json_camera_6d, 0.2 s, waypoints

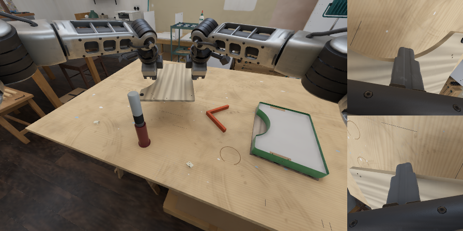R 90 -166 571, 1 28 96, -2 96 -28, 0. L -84 -167 575, 1 28 96, 0 -96 28, 0. Base. Head 4 42. Camera 438, 0 -74 -67
{"right": {"position": [0.090, -0.166, 0.571], "rotation": [1.000, 0.018, -0.021, -0.023, 0.960, -0.280], "gripper": 0.000}, "left": {"position": [-0.084, -0.167, 0.575], "rotation": [-1.000, 0.000, 0.006, 0.002, -0.960, 0.278], "gripper": 0.000}, "base": [0.000, 0.000, 0.000], "head": [0.069, 0.732]}

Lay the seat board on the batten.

{"right": {"position": [0.080, -0.170, 0.563], "rotation": [0.999, -0.009, 0.048, 0.022, 0.960, -0.280], "gripper": 0.000}, "left": {"position": [-0.063, -0.168, 0.562], "rotation": [-0.999, 0.025, 0.029, -0.016, -0.960, 0.278], "gripper": 0.000}, "base": [0.000, 0.000, 0.000], "head": [0.067, 0.733]}
